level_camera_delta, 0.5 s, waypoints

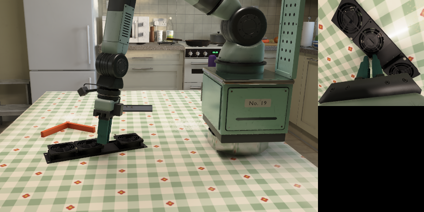R -164 352 946, -12 98 -12, 16 14 98, 13. Camera 400, 0 25 97, 100 -1 0

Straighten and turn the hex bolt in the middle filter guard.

R501505501495499505487
